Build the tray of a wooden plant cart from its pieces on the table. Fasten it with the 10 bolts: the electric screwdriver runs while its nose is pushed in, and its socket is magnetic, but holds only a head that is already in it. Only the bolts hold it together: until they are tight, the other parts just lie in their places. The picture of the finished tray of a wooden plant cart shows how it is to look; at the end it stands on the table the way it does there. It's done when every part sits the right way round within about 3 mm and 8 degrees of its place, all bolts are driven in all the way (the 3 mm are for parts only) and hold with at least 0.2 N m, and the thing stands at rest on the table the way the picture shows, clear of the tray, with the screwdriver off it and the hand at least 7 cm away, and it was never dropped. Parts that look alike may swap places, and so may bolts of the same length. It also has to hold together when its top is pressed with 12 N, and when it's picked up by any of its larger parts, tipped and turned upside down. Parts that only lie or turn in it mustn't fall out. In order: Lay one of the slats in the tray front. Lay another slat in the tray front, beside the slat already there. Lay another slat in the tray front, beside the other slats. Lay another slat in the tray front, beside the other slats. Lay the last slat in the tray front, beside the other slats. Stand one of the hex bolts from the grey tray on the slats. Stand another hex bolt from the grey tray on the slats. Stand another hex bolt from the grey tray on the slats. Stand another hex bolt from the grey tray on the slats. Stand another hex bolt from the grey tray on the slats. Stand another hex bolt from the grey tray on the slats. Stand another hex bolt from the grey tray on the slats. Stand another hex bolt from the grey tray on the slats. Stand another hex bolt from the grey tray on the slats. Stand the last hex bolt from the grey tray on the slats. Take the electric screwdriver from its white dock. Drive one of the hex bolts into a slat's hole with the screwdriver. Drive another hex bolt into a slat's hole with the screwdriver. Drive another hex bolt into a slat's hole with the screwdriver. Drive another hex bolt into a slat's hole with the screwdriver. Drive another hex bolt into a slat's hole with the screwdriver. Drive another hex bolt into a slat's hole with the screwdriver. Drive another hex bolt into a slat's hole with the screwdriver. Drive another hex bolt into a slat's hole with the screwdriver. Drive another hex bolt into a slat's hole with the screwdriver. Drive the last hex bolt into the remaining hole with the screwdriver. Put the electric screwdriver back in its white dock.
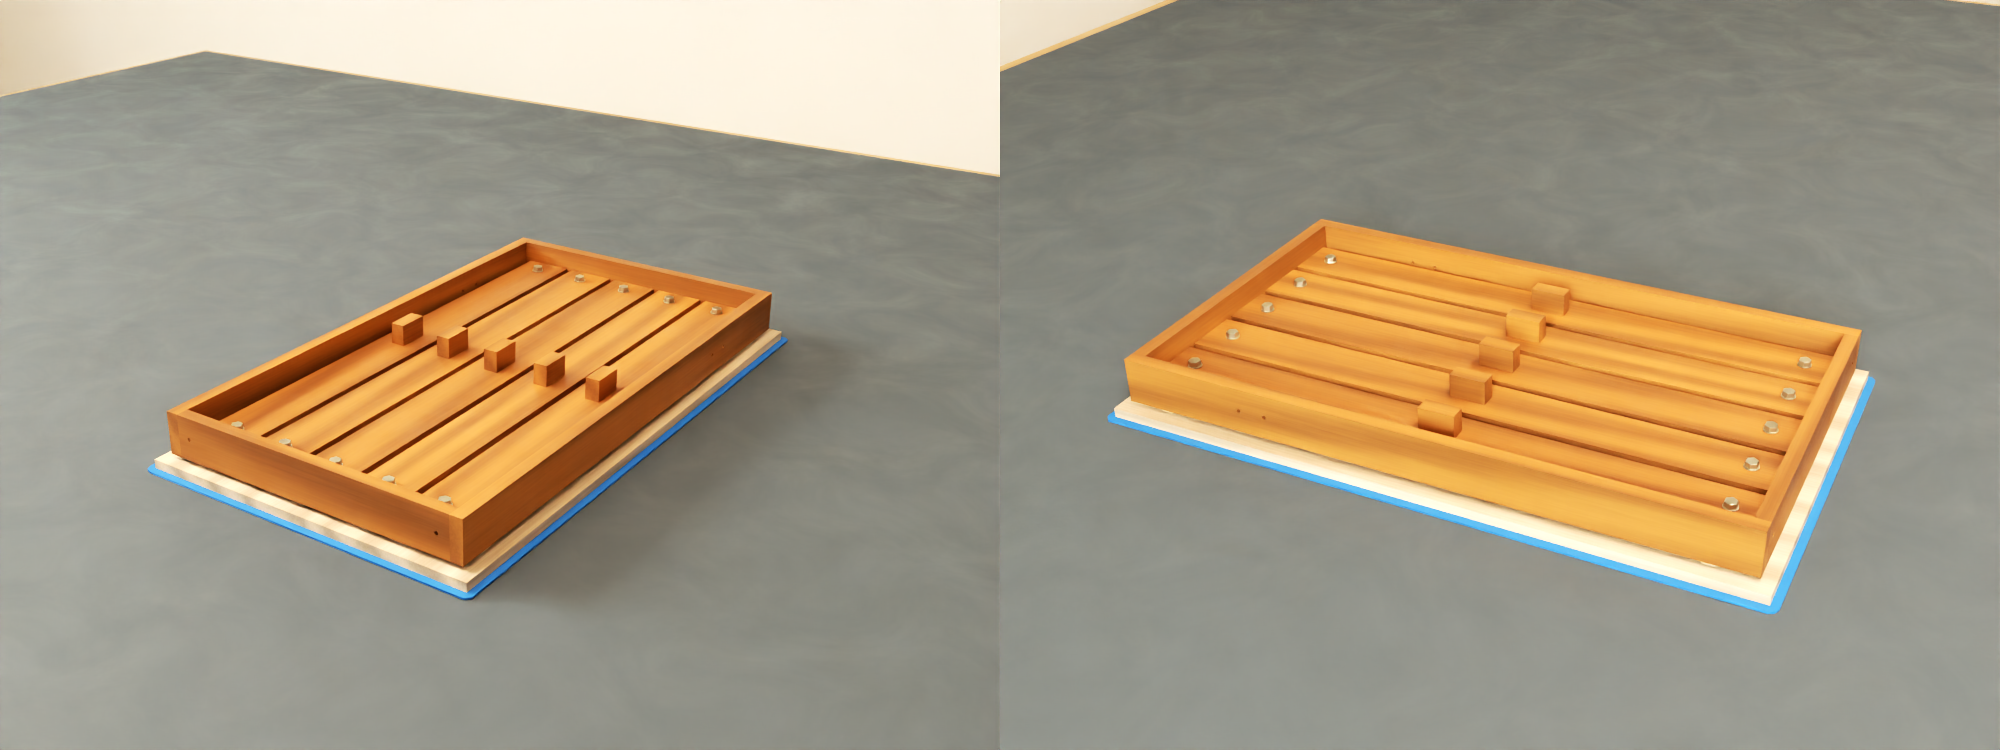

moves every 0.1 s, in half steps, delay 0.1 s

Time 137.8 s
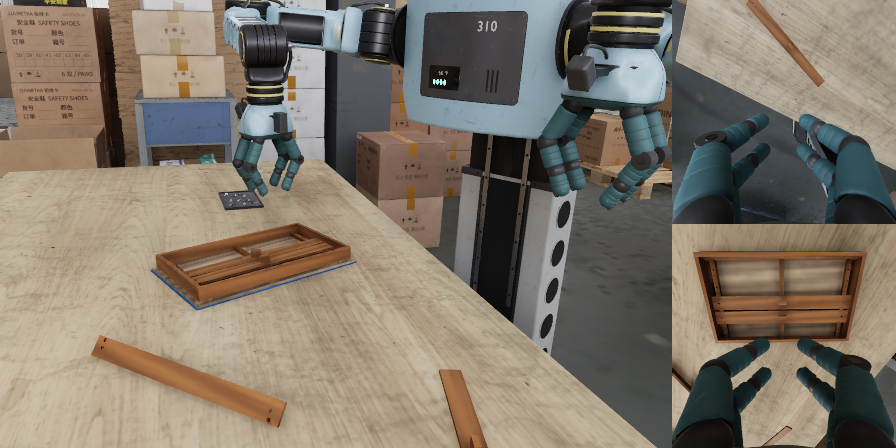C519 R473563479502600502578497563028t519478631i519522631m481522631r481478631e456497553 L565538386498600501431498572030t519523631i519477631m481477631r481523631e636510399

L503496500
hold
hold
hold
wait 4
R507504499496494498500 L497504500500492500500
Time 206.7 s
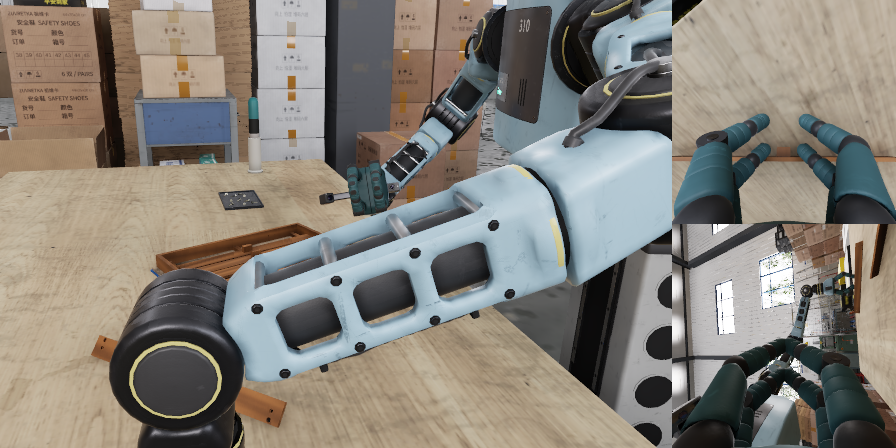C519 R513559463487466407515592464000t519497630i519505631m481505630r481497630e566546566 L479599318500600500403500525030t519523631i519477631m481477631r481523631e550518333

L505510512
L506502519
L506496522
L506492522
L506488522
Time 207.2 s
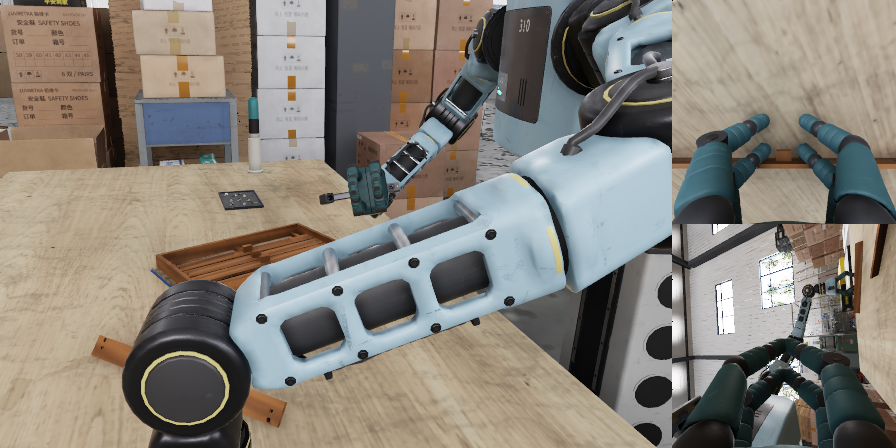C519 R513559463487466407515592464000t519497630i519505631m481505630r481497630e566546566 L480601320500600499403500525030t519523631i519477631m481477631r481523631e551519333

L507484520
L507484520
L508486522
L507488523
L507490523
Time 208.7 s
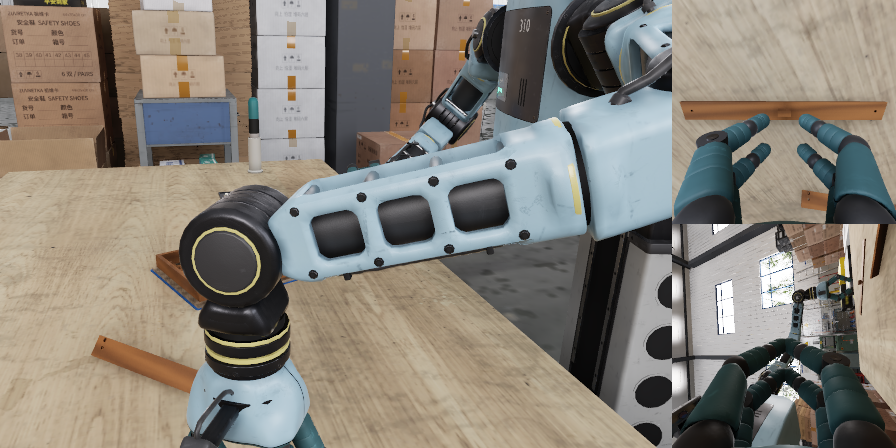C519 R513559463487466407515592464000t519497630i519505631m481505630r481497630e566546566 L484591338499600499403499525030t519523631i519477631m481477631r481523631e558513330

L502498506
hold
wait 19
L501500502
L501508502
L501520502
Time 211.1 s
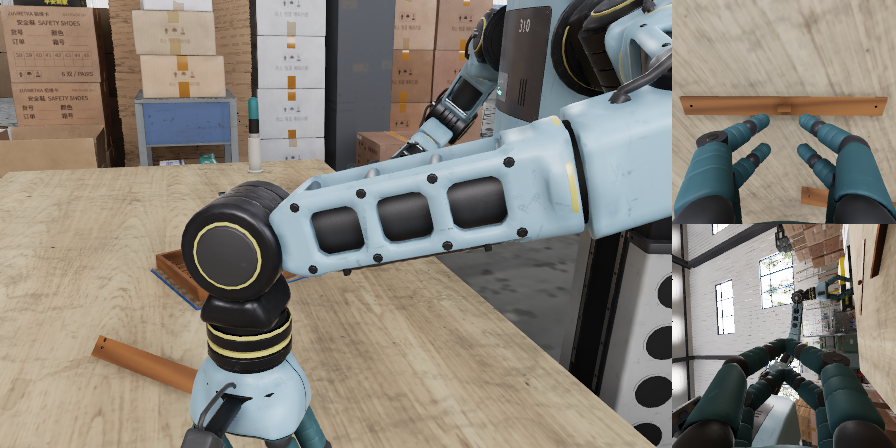C519 R513559463487466407515592464000t519497630i519505631m481505630r481497630e566546566 L485591339500600500403500525030t519523631i519477631m481477631r481523631e558513330

L501534502
L501542502
L501544502
L501538502
L503528500
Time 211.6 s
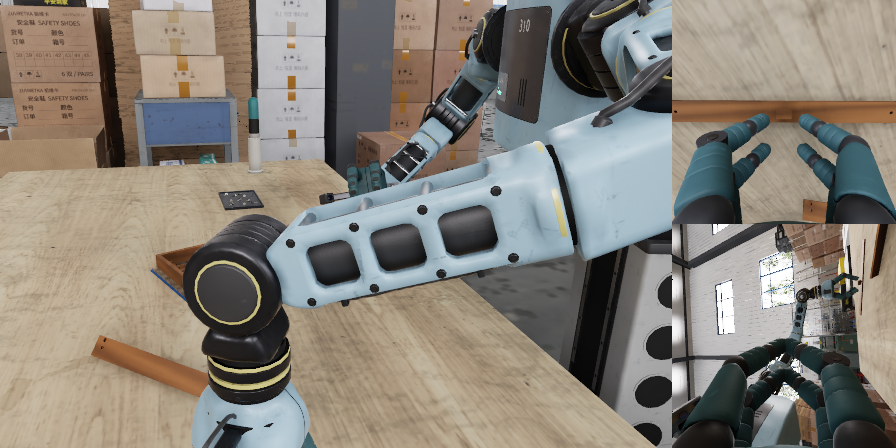C519 R513559463487466407515592464000t519497630i519505631m481505630r481497630e566546566 L484598339500600500403500525030t519523631i519477631m481477631r481523631e556515331

L501520502
L501510502
hold
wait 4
Li500499500
hold
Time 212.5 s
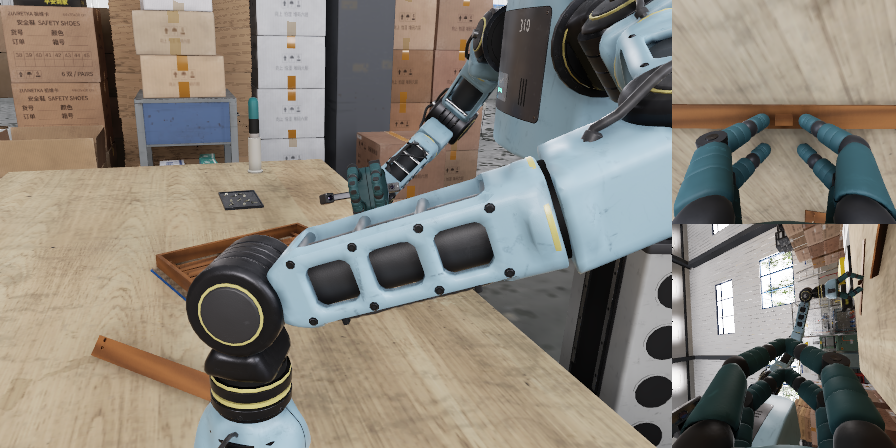C519 R513559463487466407515592464000t519497630i519505631m481505630r481497630e566546566 L485601339500600499403500525030t519523631i519477631m481477631r481523631e556517331

Lt500495500i500504500m500505500r500496500
L501500502
Lt500495500r500496500
Lt500495500i500505500m500505500r500496500
L501500502t500495500m500505500r500496500
Lt500495500i500505500r500496500
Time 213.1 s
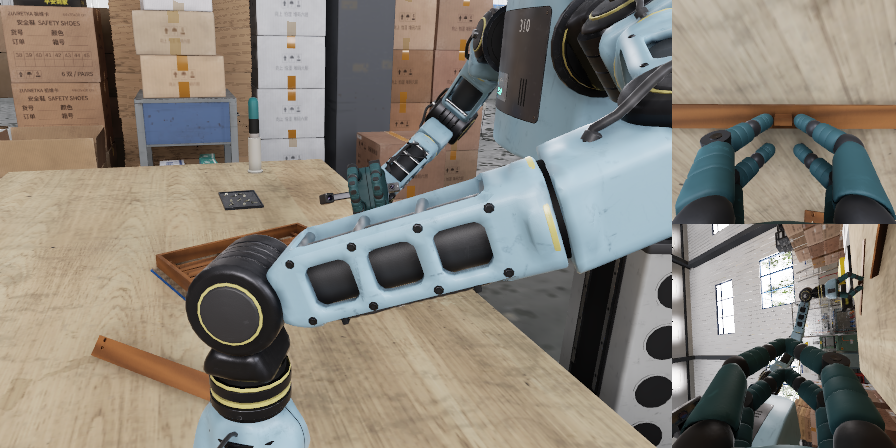C519 R513559463487466407515592464000t519497630i519505631m481505630r481497630e566546566 L484601339499600499403500525019t519517631i519482631m481483631r481518631e555517331

Lt500495500i500505500m500505500r500496500
Lt500499500i500499500m500505500r500496500
Lm500505500r500496500
Li500500499m500505500r500496500
Lm500505500r500496500
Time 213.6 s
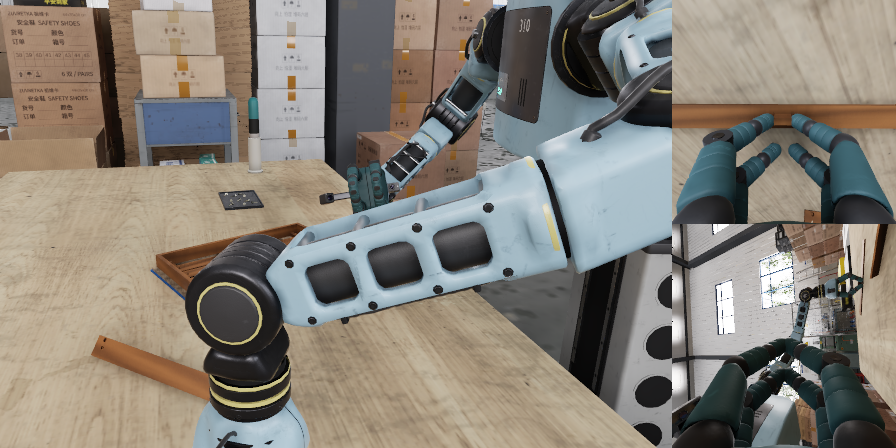C519 R513559463487466407515592464000t519497630i519505631m481505630r481497630e566546566 L484601339499600499403500525016t519514631i519482631m481490631r481512631e555517331

Lm500505500r500496500
Lt500498499i500502499m500501499r500499499
Lt500492497i500511496m500508495r500492496
Lt500487495i500519493m500516491r500484492
Lt500485494i500522491m500519489r500481490
hold
L503498500t500486494
L501492502
L503484503
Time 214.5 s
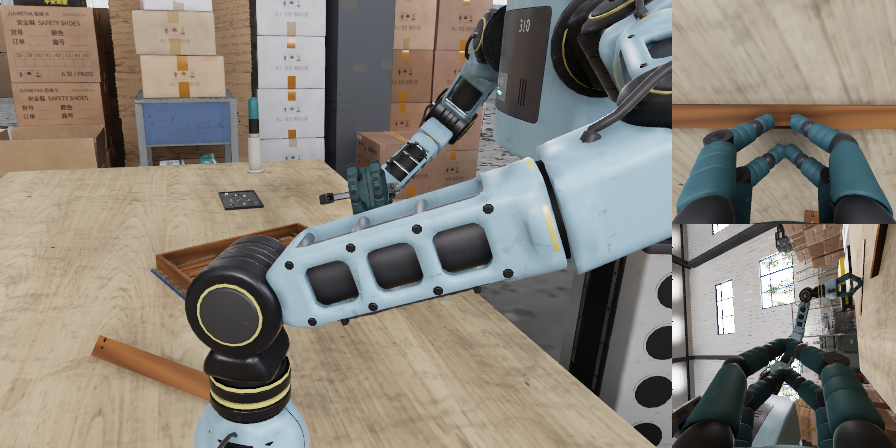C519 R513559463487466407515592464000t519497630i519505631m481505630r481497630e566546566 L484601339500600500403500525012t519512630i519484630m481496629r481507629e555517331

L499472514500498500500
L497460530500496500500
L489450557500494500500
L483442581500492500500
L480440602500492500500
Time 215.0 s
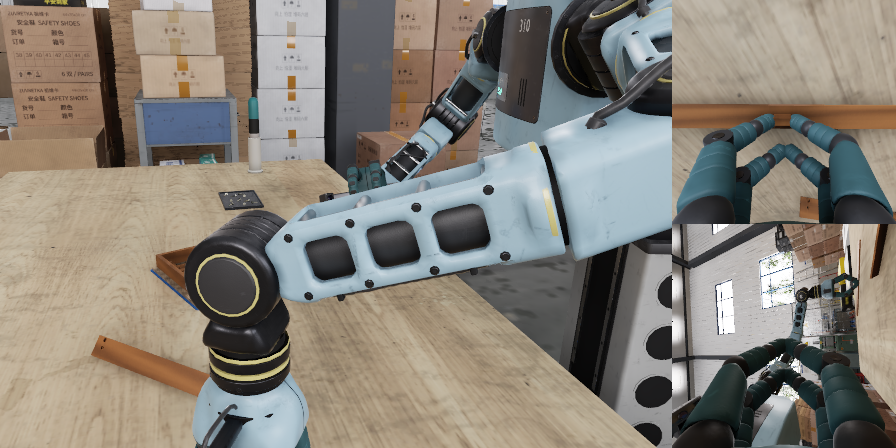C519 R513559463487466407515592464000t519497630i519505631m481505630r481497630e566546566 L484596342500600499403500524012t519512630i519484630m481496629r481507629e556515331

L480440611500490500500i500522490
L478442618502490499500e454502517
L475442620502490499500
L475442620500490500500
L475440620500490500500
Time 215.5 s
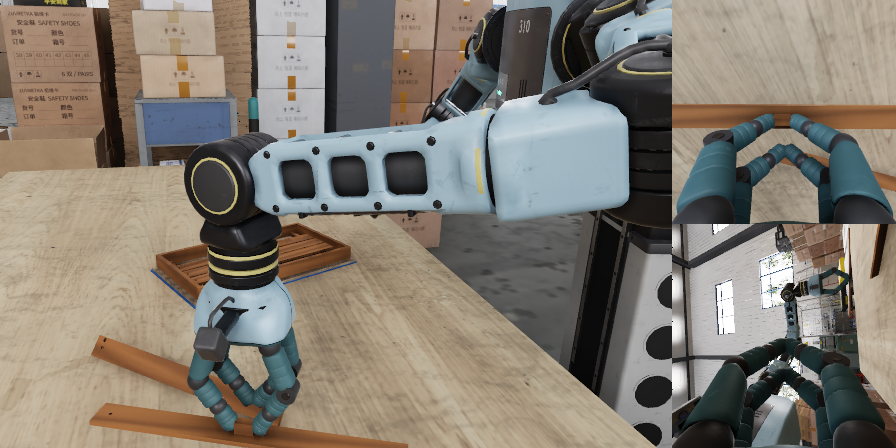C519 R513559463487466407515592464000t519497630i519505631m481505630r481497630e566546567 L480585363500600499402500518012t519512630i519484630m481496629r481507629e549516333

L476438622500488500500
L476436625500488500500
L476436625500488500500
L478438623500490500500
L479440625502490499500
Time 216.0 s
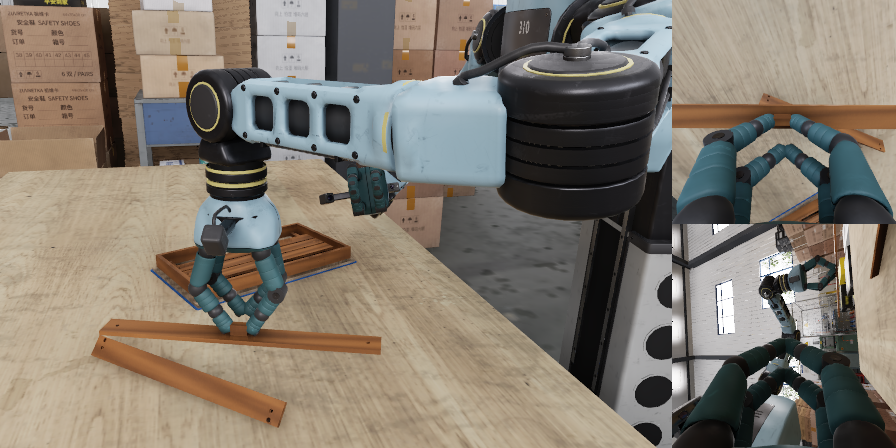C519 R513559463487466407515592464000t519497630i519505631m481505630r481497630e566546567 L475573387500600499400500510012t519512630i519484630m481496629r481507629e536517341

L477438629502488499500
L477438632502488499500
L476438633500488500500
L477440629501490502500
L479442625501490502500
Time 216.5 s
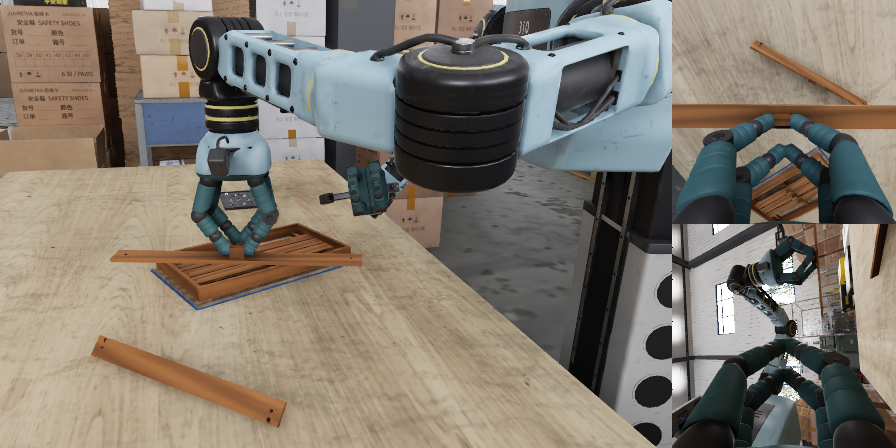C519 R513559463487466407515592464000t519497630i519505631m481505630r481497630e566546567 L470561412501600499400501502012t519512630i519484630m481496629r481507629e521516356

L480442623501490502500
L482442625501488502500e449452606
L482446622500490503500
L483452621500492503500
L487464615501494502500
